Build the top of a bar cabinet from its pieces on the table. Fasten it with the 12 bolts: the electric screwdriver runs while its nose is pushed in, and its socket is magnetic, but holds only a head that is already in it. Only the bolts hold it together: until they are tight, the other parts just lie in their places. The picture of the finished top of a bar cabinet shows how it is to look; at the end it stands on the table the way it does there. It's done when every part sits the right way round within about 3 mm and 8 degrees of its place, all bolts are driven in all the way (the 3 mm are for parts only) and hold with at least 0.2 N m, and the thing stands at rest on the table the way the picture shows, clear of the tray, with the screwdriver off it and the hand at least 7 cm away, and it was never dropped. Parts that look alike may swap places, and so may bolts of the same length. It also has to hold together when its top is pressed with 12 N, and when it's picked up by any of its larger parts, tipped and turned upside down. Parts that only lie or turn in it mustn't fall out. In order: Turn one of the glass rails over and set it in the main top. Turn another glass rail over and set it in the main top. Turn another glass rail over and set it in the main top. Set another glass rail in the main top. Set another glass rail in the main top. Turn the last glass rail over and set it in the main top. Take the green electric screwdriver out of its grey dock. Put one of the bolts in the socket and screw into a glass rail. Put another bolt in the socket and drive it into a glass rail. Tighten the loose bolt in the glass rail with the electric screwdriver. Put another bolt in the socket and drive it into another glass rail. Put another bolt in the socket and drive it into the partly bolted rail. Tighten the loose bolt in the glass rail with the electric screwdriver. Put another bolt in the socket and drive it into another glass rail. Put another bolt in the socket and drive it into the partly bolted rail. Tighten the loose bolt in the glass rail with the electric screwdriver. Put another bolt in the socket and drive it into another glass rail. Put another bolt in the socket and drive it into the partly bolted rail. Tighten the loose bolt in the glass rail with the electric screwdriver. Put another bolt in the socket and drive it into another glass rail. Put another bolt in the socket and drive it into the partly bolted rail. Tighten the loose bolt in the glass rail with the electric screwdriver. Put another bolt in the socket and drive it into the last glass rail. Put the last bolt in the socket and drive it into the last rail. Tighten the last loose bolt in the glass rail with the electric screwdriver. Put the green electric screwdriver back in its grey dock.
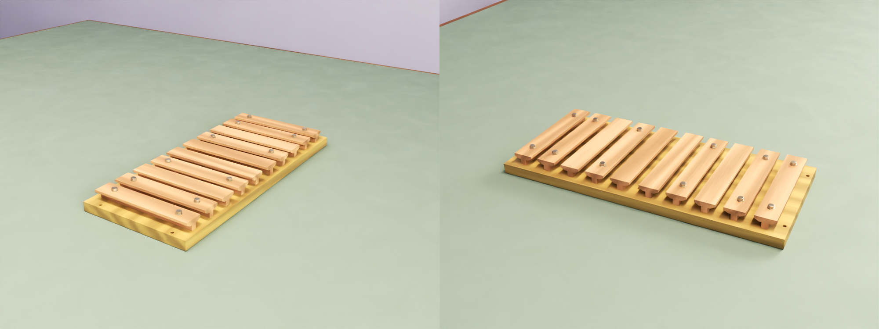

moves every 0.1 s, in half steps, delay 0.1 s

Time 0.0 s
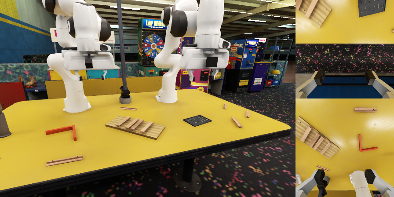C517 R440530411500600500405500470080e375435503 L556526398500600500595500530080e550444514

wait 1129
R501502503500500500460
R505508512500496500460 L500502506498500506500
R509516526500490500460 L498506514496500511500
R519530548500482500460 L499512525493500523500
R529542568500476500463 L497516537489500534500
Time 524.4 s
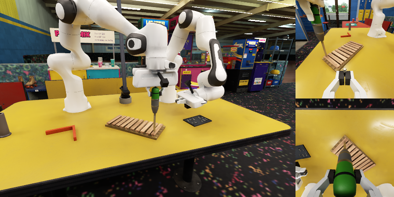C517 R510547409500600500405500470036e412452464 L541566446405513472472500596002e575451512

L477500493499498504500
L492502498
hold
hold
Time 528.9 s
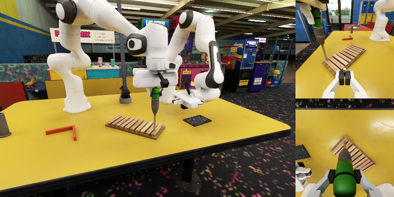C517 R510547409500600500405500470036e413453464 L537566445405511470470500595002e576452511

R500510500
hold
hold
R498510499
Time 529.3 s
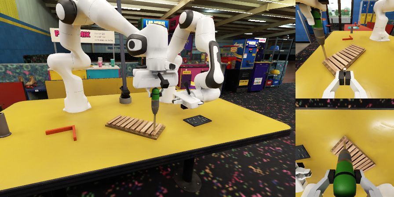C517 R510548409500600500405500470036e413453464 L537566445405511470470500595002e576452511

hold
hold
hold
hold
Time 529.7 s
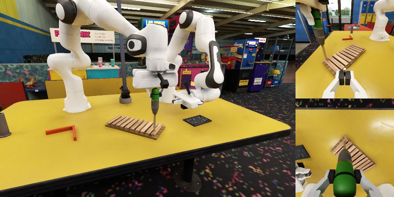C517 R510548409500600501405500470036e413453463 L537566445405511470470500595002e576452511

hold
hold
hold
hold
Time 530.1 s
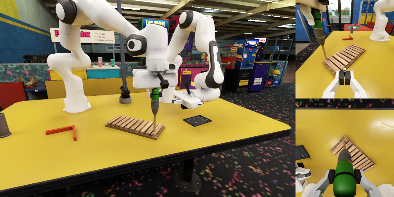C517 R510548409500600500405500470036e413453463 L537566445405511470470500595002e576452511

hold
hold
R497510501
hold
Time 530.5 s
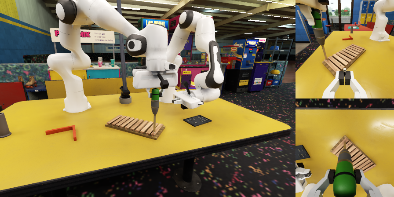C517 R510548409500600500405500470036e413453464 L537566445405511470470500595002e576452511

hold
hold
hold
R499510502
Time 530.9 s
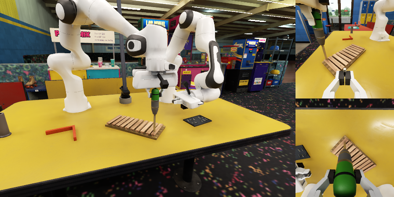C517 R510548409500600500405500469036e412453464 L537566445405511470470500595002e576452511

hold
hold
hold
hold
